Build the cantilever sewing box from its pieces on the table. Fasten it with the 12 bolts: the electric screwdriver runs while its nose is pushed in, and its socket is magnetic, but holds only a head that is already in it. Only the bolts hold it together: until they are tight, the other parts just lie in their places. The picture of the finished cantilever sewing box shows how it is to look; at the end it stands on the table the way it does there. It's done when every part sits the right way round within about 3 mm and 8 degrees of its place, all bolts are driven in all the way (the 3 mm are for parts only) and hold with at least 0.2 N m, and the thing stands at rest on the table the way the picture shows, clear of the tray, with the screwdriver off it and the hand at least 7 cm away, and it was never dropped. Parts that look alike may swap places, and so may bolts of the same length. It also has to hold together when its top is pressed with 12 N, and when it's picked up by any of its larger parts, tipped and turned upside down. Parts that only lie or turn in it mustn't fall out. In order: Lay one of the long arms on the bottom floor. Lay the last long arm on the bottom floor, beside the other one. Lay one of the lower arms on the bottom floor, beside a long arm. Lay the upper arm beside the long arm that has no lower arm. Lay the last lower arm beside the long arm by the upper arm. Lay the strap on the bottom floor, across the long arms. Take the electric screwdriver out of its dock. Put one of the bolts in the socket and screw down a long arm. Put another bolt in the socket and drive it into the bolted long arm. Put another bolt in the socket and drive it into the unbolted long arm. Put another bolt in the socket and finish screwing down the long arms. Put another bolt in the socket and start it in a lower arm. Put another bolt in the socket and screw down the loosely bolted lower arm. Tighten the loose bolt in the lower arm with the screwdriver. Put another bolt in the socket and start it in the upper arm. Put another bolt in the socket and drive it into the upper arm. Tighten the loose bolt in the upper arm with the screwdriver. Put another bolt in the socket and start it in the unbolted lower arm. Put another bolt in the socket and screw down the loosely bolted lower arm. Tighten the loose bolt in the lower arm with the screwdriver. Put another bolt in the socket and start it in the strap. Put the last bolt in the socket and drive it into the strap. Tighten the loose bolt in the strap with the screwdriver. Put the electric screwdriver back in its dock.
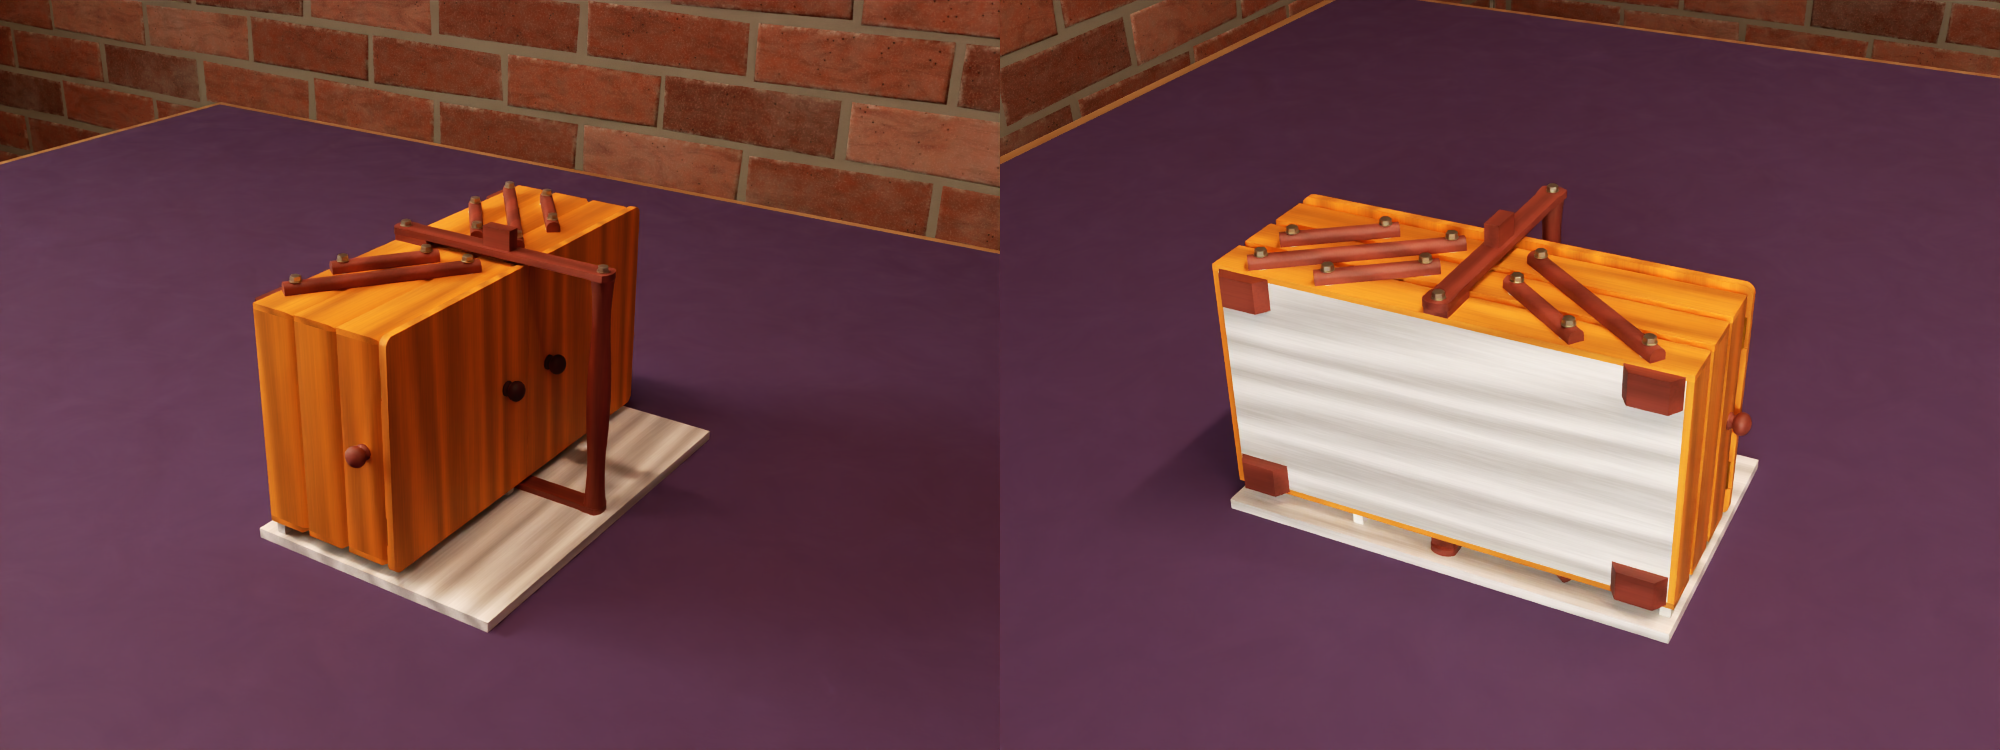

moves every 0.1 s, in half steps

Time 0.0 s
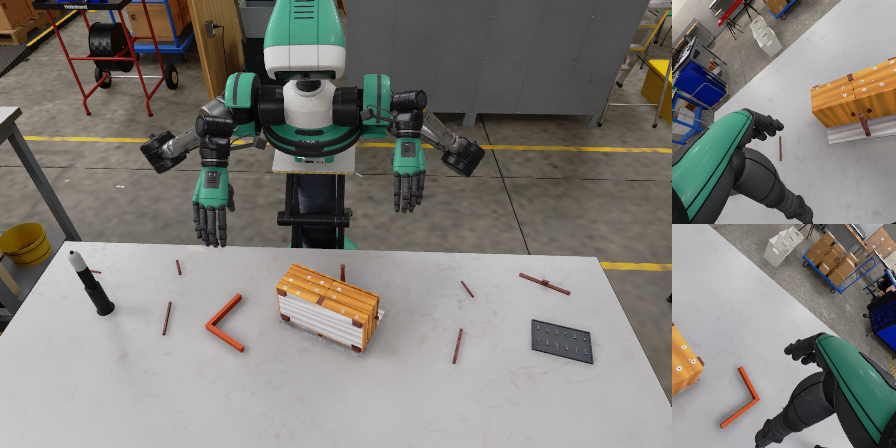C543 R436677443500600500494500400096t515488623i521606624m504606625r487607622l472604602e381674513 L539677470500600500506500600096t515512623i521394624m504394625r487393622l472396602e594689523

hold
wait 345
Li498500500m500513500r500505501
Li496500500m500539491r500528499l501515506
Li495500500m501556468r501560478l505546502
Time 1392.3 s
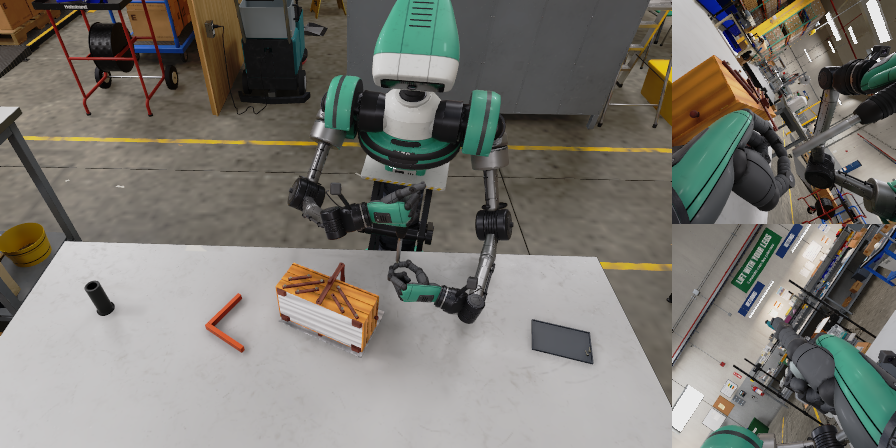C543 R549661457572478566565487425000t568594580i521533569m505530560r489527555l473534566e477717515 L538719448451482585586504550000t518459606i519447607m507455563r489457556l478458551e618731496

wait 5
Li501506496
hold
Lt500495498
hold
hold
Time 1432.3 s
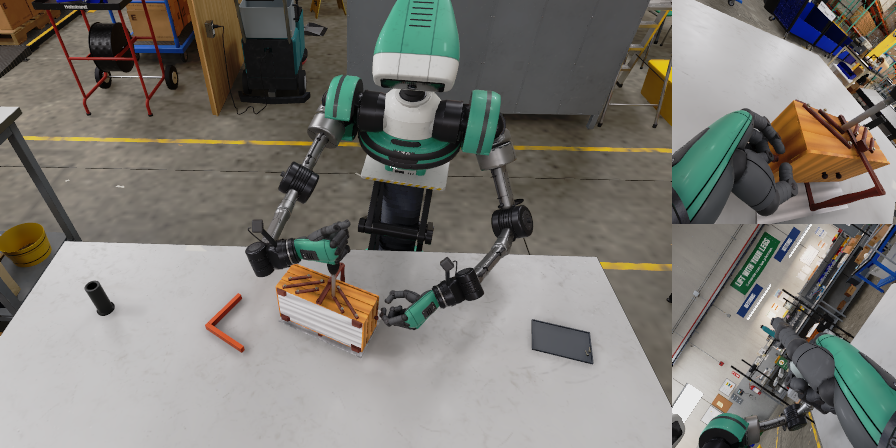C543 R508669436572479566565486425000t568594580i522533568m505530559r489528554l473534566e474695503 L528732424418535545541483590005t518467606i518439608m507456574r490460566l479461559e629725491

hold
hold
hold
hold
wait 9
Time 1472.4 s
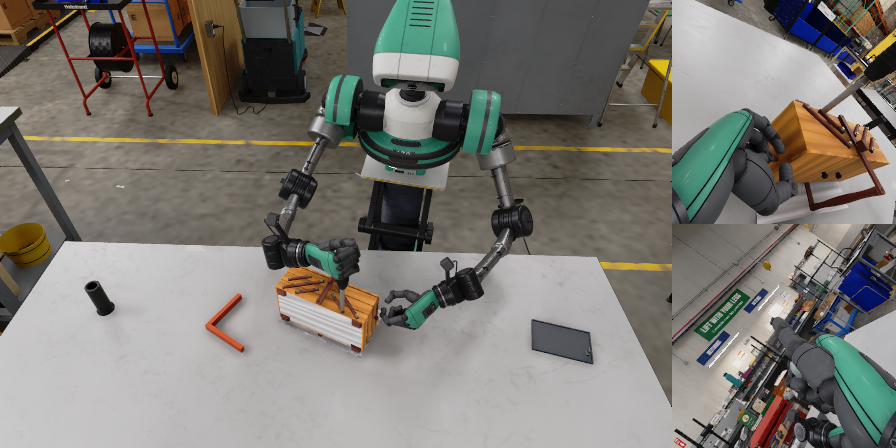C543 R516670420593480532530486406000t568594579i522533567m505530559r489528554l473534566e472705509 L528732424418535545541483590005t518467606i518439608m507456574r490460566l479461559e629725491

hold
hold
hold
hold
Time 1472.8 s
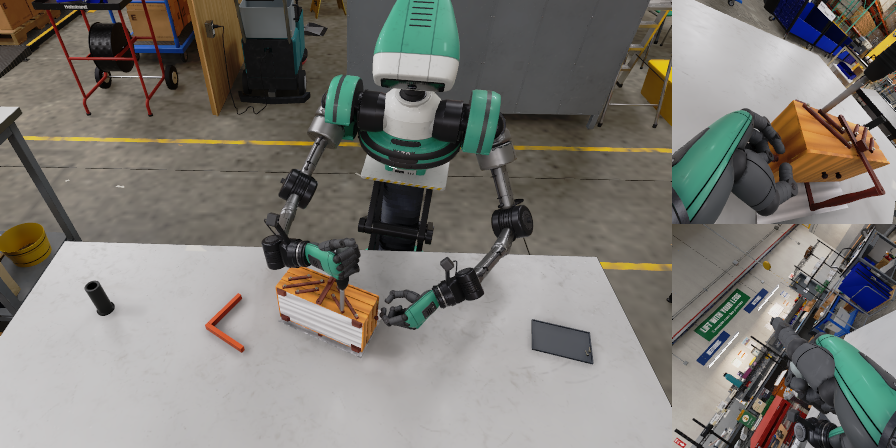C543 R516670420593480532530486406000t568594579i522533567m505530559r489528554l473534566e472705509 L528732424418535545541483590005t518467606i518439608m507456574r490460566l479461559e629725491

hold
hold
hold
hold
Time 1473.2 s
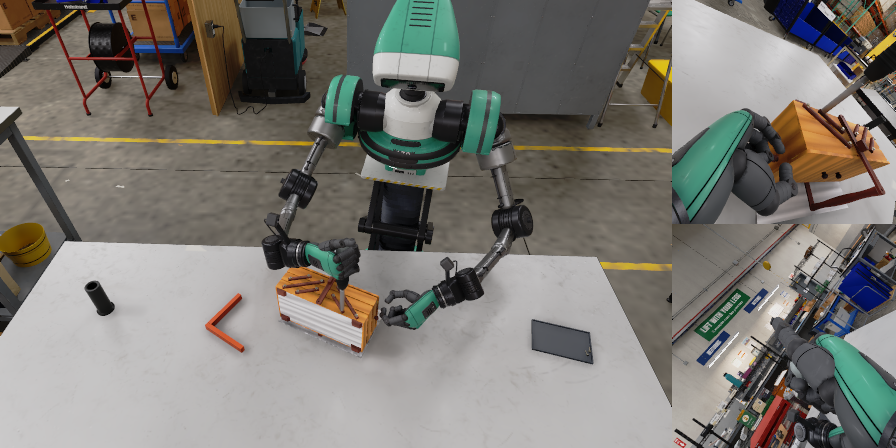C543 R516670420593480532530486406000t568594579i522533567m505530559r489528554l473534566e472705509 L528732424418535545541483590005t518467606i518439608m507456574r490460566l479461559e629725491

hold
hold
hold
hold
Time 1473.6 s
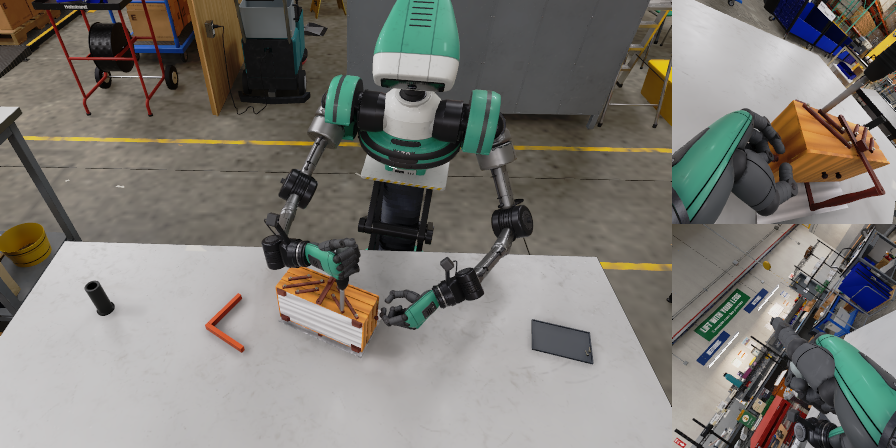C543 R516670420593480532530486406000t568594579i522533567m505530559r489528554l473534566e472705509 L528732424418535545541483590005t518467606i518439608m507456574r490460566l479461559e629725491

hold
hold
hold
hold
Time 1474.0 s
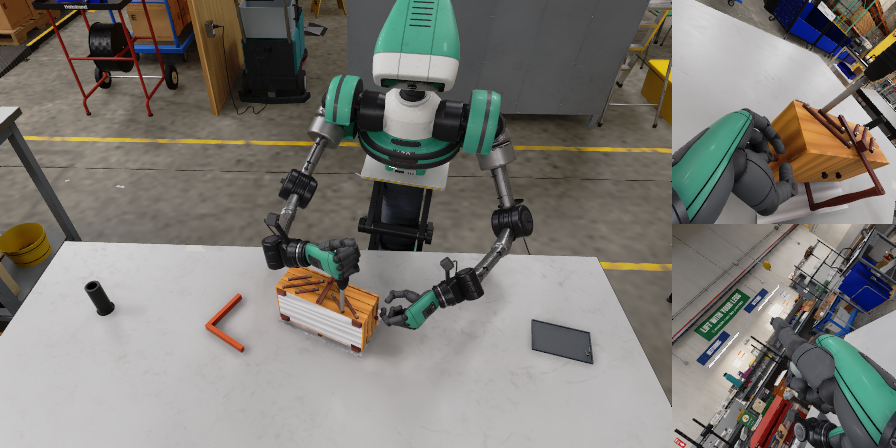C543 R516670420593480532530486406000t568594579i522533567m505530559r489528554l473534566e472705509 L528732424418535545541483590005t518467606i518439608m507456574r490460566l479461559e629725491

hold
hold
hold
hold
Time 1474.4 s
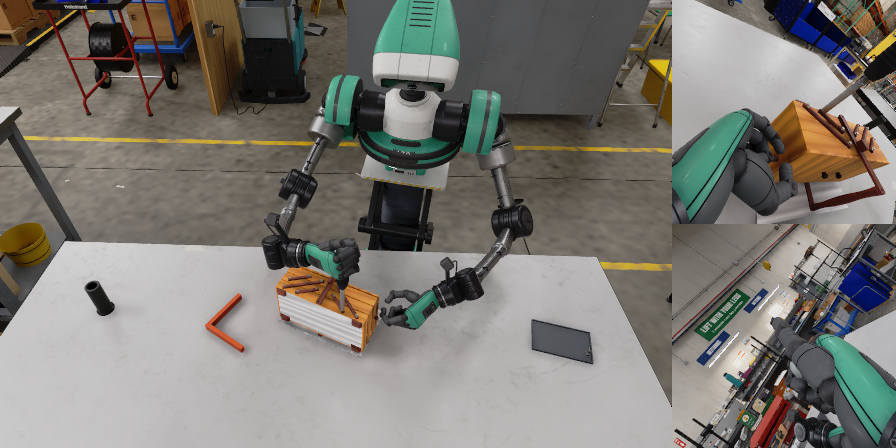C543 R516670420593480532530486406000t568594579i522533567m505530559r489528554l473534566e472705509 L528732424418535545541483590005t518467606i518439608m507456574r490460566l479461559e629725491

hold
hold
hold
hold
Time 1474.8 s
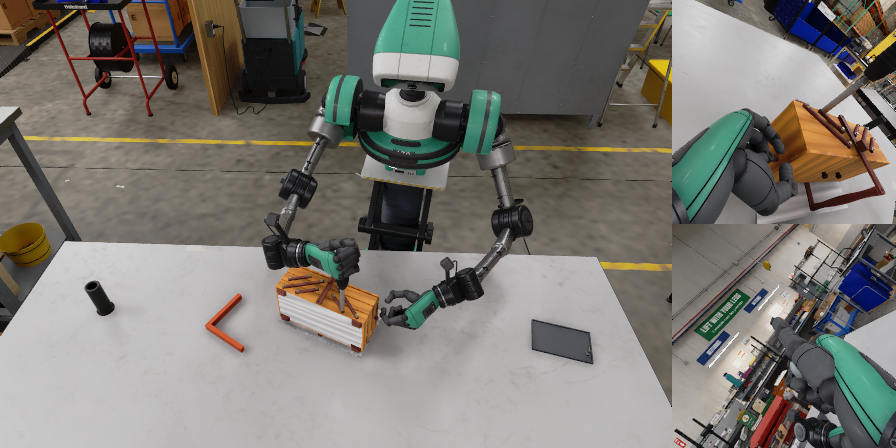C543 R516670420593480532530486406000t568594579i522533567m505530559r489528554l473534566e472705509 L528732424418535545541483590005t518467606i518439608m507456574r490460566l479461559e629725491

hold
hold
hold
hold
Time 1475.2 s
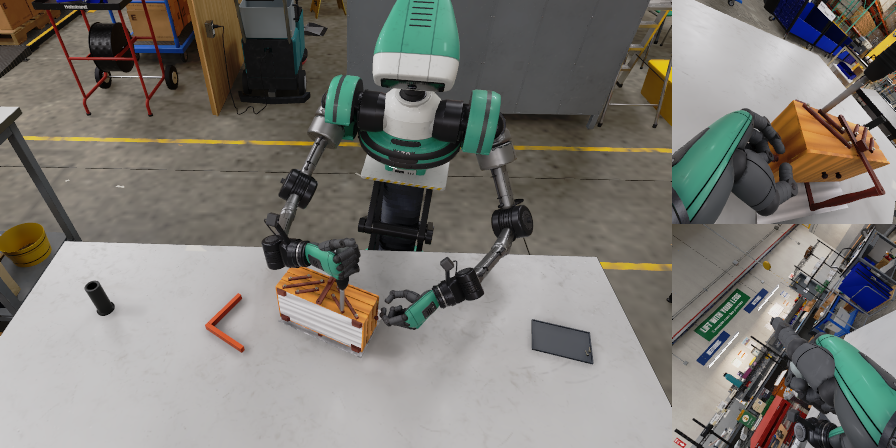C543 R516670420593480532530486406000t568594579i522533567m505530559r489528554l473534566e472705509 L528732424418535545541483590005t518467606i518439608m507456574r490460566l479461559e629725491

hold
hold
hold
hold
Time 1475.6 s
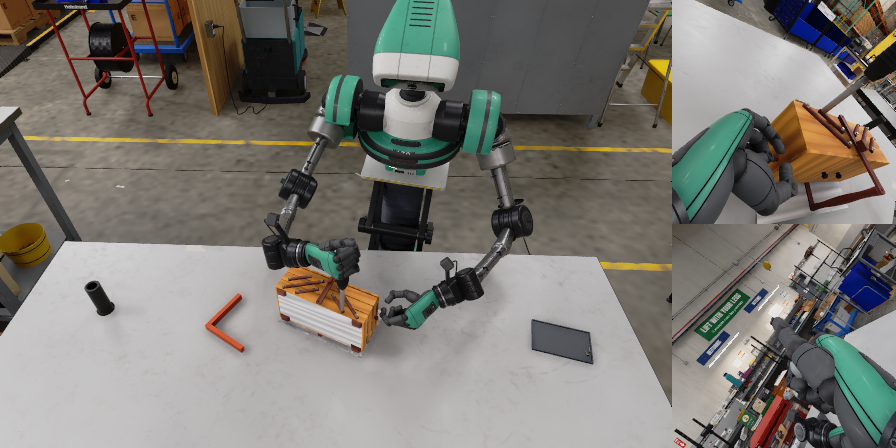C543 R516670420593480532530486406000t568594579i522533567m505530559r489528554l473534566e472705509 L528732424418535545541483590005t518467606i518439608m507456574r490460566l479461559e629725491

hold
R499506498 L502500496
R499504498 L511498491499500498500
R499502498 L526494484498496497500
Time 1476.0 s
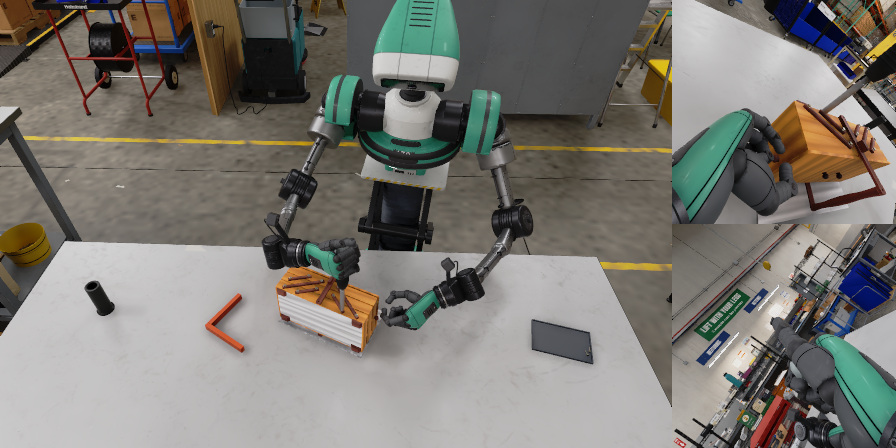C543 R516670421592480532530486406000t568594579i522533567m505530559r489528554l473534566e472705509 L529732423418535544541483590005t518467606i518439608m507456574r490460566l479461559e629725491

R500498500 L544496473498488492500
R500494500 L561500465497480488500t500499500i500501500
R500492500 L573506458496474482500t500497499i500503499m500500499r500499498l500499499
R500488500 L580508455493468476500t501494498i501505498m500500497r500500497l501500497
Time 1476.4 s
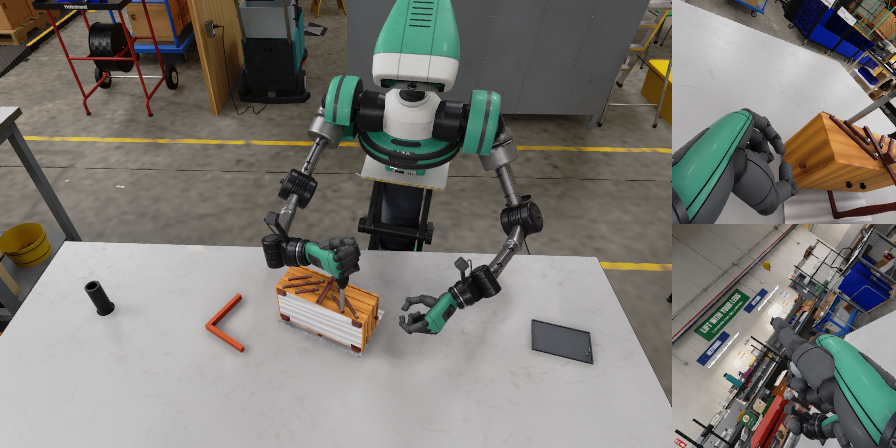C543 R516669420592479532530486406000t568594579i522533567m505530559r489528554l473534566e472705509 L541732416416544533528482594003t518466606i518440608m507456574r490460566l478461559e637722492

R501486502 L584508453491466475500t500493497i501507497r500500497l501499497
R502480503 L583508456493466476500t500497499i500503499m500500497r500500497
R503478505 L584510460495466477500t499504502i499497502m500500502r500500502l500500502
R510476513 L587510465495466477500r500500502
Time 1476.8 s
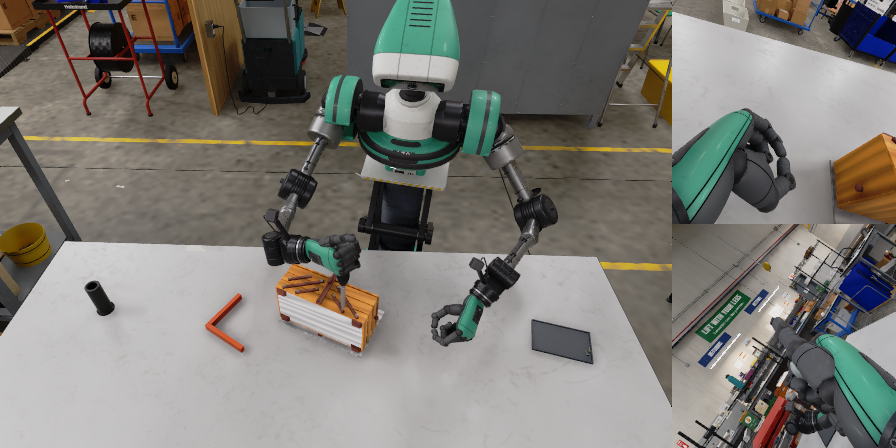C543 R516665421592478532530486405000t568594579i522533567m505530559r489528554l473534566e472704509 L558735405420559510501484599000t518462604i519444606m507456571r490460563l479460557e646718494

R531476531500498500500 L589510469497468476500r500500502
R553476547500496500500 L592508474500470477500m500500502r500500501l500500501
R565474559499496503500e487530529 L593508480501470478500r500500501l500500501
R569474563499496503500 L597508485502472480500
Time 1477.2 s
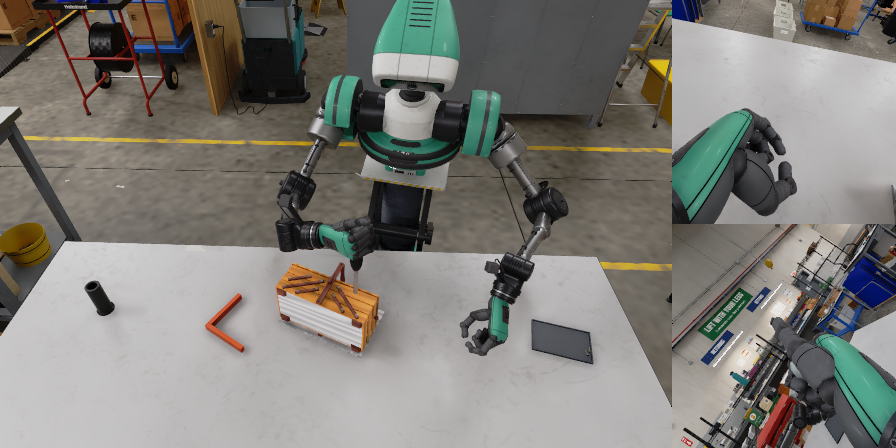C543 R525661429592479534531487406000t568594579i522533567m505530559r489528554l473534566e470710513 L578737399430571492476487596002t517466606i518441608m507456574r490460566l479461559e653715497

R570474565500494500500 L597508485502472480500
R572474564500494500500 L597508485504472479500
R572474564498494501500e493514516 L596508488505472481500
R571474562498494501500 L595508491505472481500e527474509
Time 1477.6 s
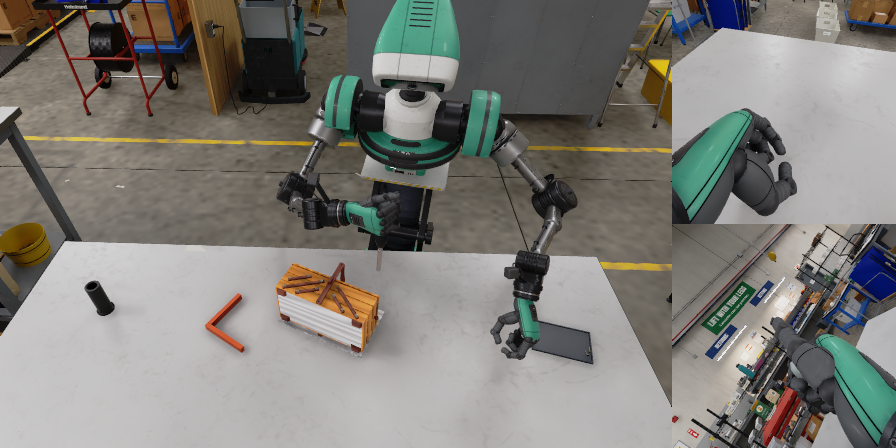C543 R540655442590479537535487407000t568594579i522533567m505530559r489528554l473534566e469714517 L599739396443580481456490589003t517466606i518441608m507456574r490460566l479461560e659711500

R565476559 L596510495506474480500
R554482549501496502500 L595512502507474481500
R534494533 L595514509510472482500
R517502516 L596514514510472482500
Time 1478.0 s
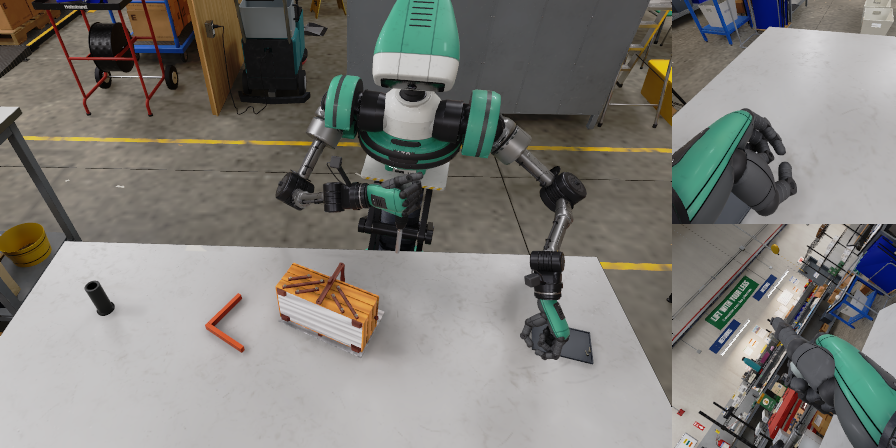C543 R551652453589479539537487408000t568594579i522533567m505530559r489528554l473534566e469715519 L620742396459588476438492578003t517466606i518441608m507456574r490460566l479461560e664706502

R505504504498500501500 L593516518510472482500
R501500502 L594518522511474484500
L593518525511474484500
L591516526511472484500e521474511
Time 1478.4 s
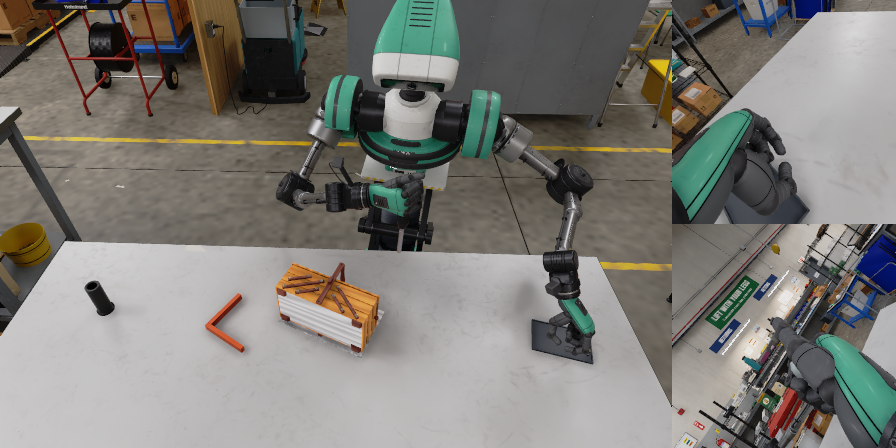C543 R552653453589479540537487408000t568594579i522533567m505530559r489528554l473534566e469716519 L640746400474594476424495565003t517466606i518441608m507456574r490460566l479461560e669701506

L591516526513472483500
L587518524512474485500
L574522518510478486500
L554528516508484490500
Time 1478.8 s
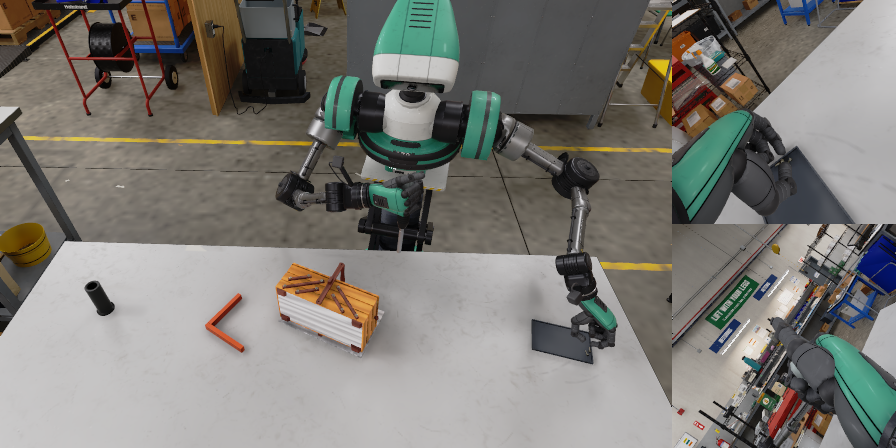C543 R552653453589479540537487408000t568594579i522533567m505530559r489528554l473534566e469716519 L658750405488597480413499549003t517466606i518441608m507456574r490460566l479461560e672698507

L527530509
L509524504
hold
L498502501
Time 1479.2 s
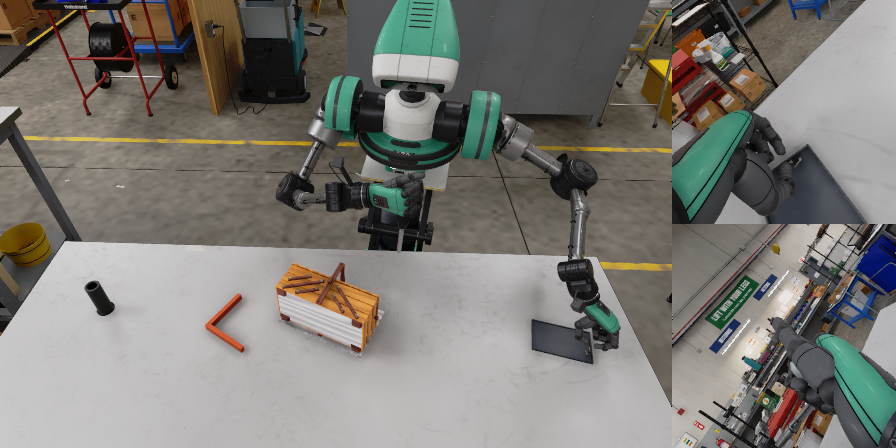C543 R552653453589479540537487408000t568594579i522533567m505530559r489528554l473534566e469716519 L662755406490598482411500546003t517466606i518441608m507456574r490460566l479461560e671699508

hold
hold
hold
hold
hold
hold
hold
L500500500
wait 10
L500500500
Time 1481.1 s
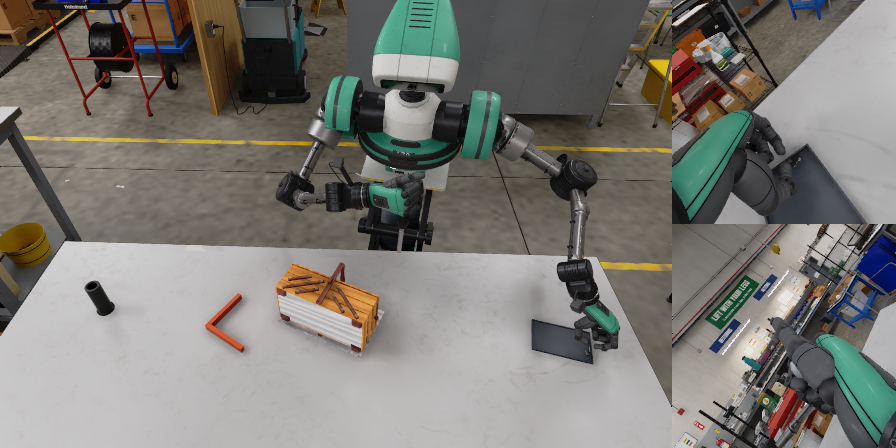C543 R552653453589479540537487408000t568594579i522533567m505530559r489528554l473534566e469716519 L662755406491598482411500546003t517466606i518441608m507456574r490460566l479461560e671699508

L499506494499498498500
L495514489499496498500
L492520486500496500500
L492522486500496500500
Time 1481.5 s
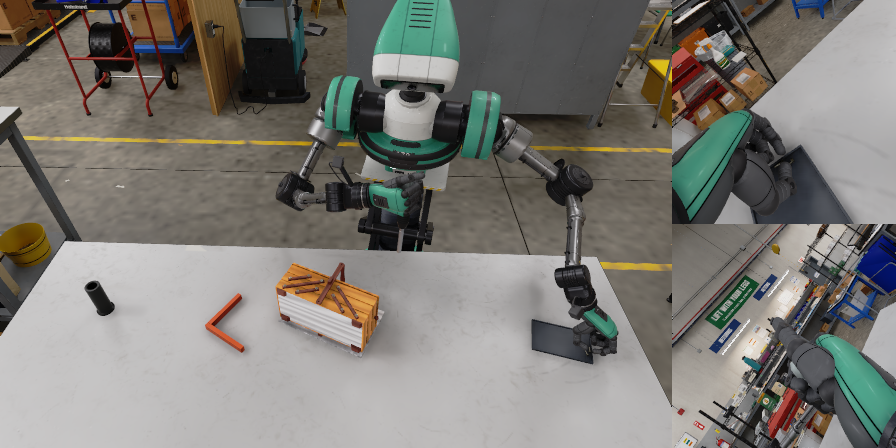C543 R552653453589479540537487408000t568594579i522533567m505530559r489528554l473534566e469716519 L661758403491598482410500544003t517466606i518441608m507456574r490460566l479461560e669702506

L493518493
L497512499
L498506501498508501500
L497504502500520500500
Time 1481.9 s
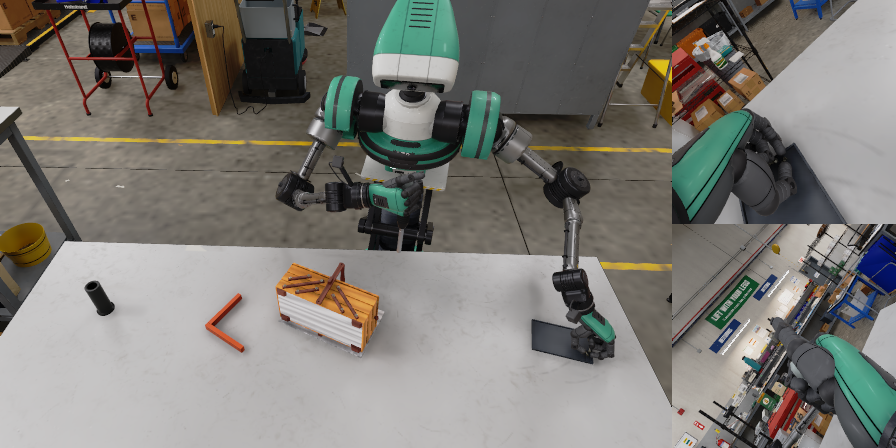C543 R552653453589479540537487408000t568594579i522533567m505530559r489528554l473534566e469716519 L660760403491598481412501547002t517466606i518441607m507456574r490460566l479461560e667704505

L494504501500530500500
L494504501500538500500
L494506501501542502500
L492506502501542502500e522462512
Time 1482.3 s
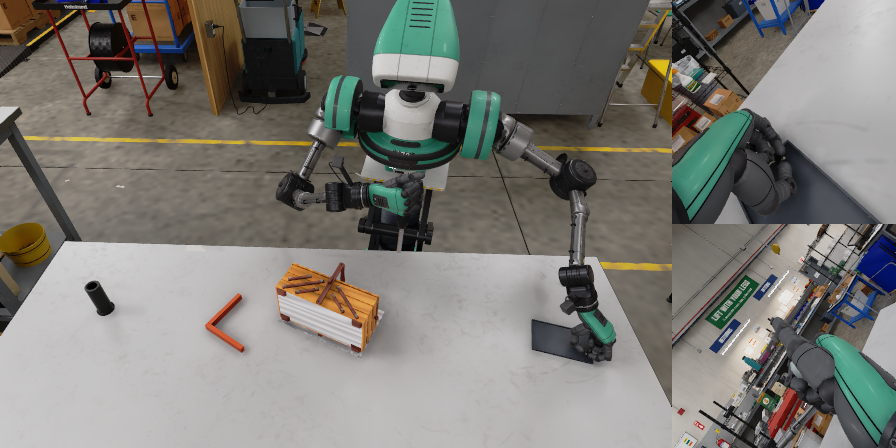C543 R552653453589479540537487408000t568594579i522533567m505530559r489528554l473534566e469716519 L659761403486598485427501568002t517466606i518441607m507456574r490460566l479461560e671700508

L492504502500542500500i500500501
L493504504500542500500i500499502
L494504506501542502500
L494502506501542502500
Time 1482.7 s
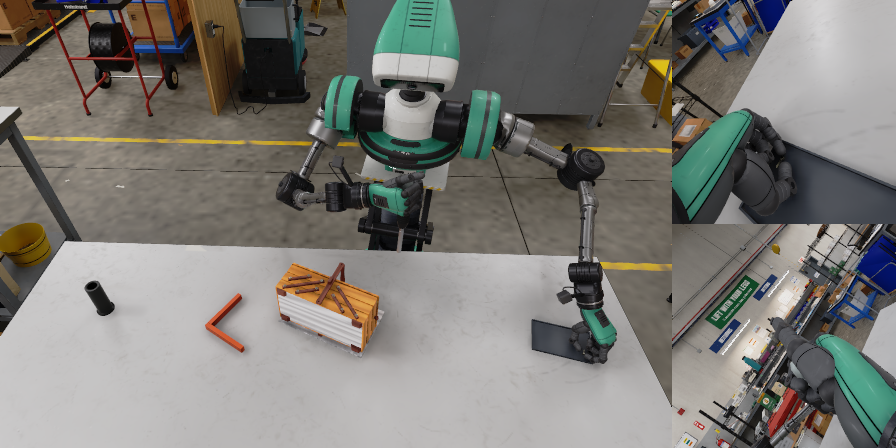C543 R552653453589479540537487408000t568594579i522533567m505530559r489528554l473534566e469716519 L657761404483598489450501587003t517466606i518440608m507456575r490460566l479461560e675692510

L494504506501542502500
L494504506500542500500
L494504506500542500500
L496504505501542502500
